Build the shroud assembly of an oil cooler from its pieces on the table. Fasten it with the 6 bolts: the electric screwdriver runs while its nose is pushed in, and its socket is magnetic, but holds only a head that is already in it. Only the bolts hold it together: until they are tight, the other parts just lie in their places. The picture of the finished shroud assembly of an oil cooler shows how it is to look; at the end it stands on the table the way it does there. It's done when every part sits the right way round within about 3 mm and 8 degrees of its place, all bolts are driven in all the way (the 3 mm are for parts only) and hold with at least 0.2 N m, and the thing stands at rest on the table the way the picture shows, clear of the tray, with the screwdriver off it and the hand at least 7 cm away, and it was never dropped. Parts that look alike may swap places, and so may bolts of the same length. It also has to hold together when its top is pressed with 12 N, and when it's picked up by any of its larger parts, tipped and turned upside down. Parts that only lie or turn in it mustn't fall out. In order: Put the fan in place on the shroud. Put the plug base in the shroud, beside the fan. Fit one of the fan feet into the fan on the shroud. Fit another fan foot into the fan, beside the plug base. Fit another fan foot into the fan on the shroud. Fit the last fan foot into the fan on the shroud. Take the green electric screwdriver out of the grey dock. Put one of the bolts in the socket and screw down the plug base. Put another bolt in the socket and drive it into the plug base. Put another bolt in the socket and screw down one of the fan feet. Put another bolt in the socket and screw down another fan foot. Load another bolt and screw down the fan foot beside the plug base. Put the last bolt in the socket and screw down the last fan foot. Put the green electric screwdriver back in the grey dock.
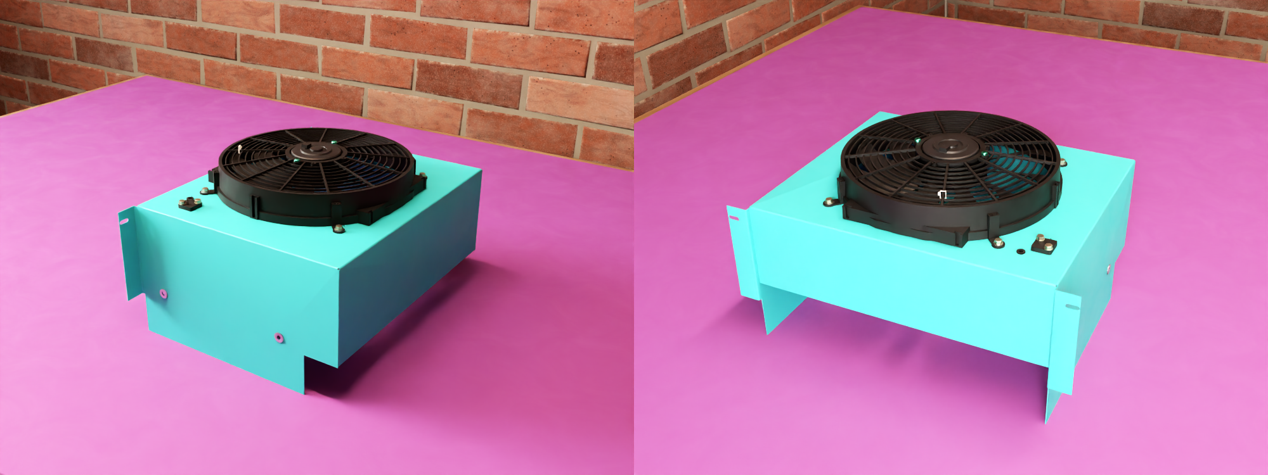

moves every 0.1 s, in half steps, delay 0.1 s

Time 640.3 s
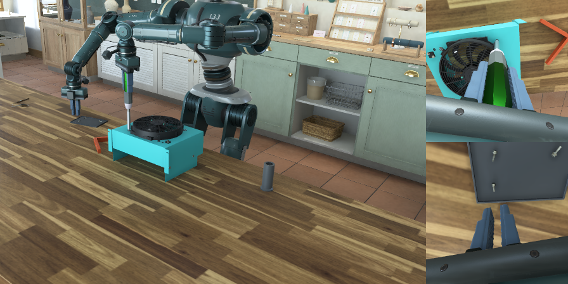C523 R347684751500600500598500482011e382581798 L426622651500600501445499584027e501566645

hold
hold
hold
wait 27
L496502500
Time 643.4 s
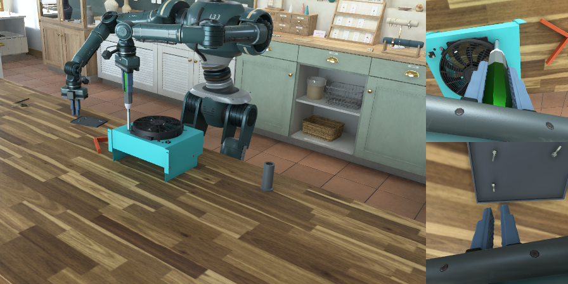C523 R347684751500600500598500482011e382581798 L426622651501600501445500584027e501566645

L491502500
L499502498
L510504497
L508504503
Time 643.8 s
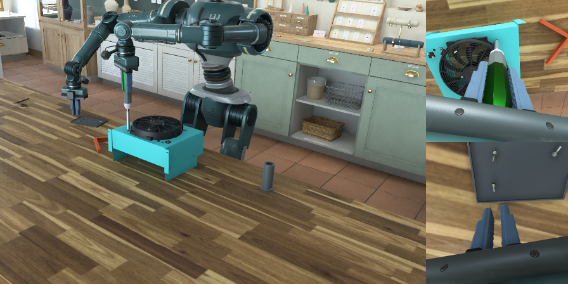C523 R347684751500600500598500482011e382581798 L426622651501600501445499584027e500566646

L500502509
L494502505
L494504492
L501502493
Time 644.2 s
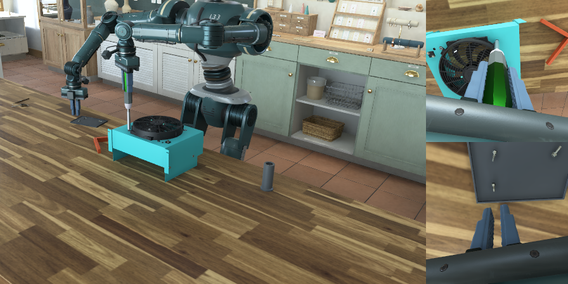C523 R347684751500600500598500482011e382581798 L426622651502600501445500584027e501566645

L509502500
L503502505
L492502506
L492504506
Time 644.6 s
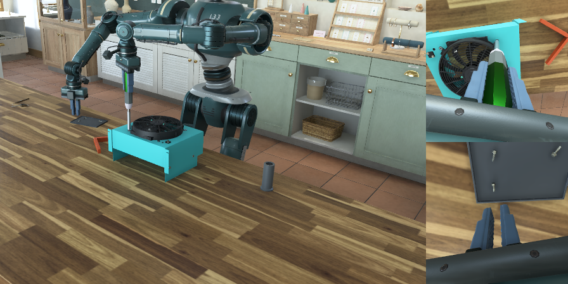C523 R347684751500600500598500482011e382581798 L426622651500600501445500584027e502566645

L497502508
L501502506
hold
hold
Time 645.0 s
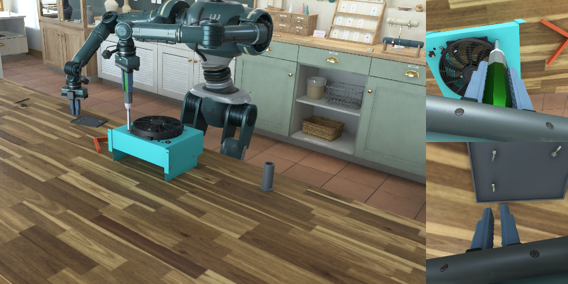C523 R347684751500600500598500482011e382581798 L426622652501600499445501584027e500566646

hold
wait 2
Le501512497
Re500500500
hold
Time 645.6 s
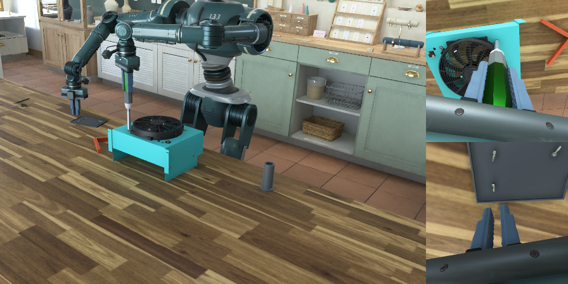C523 R347683751500600500598500482011e382581798 L426622652501600499445501584027e501567645

hold
hold
hold
hold
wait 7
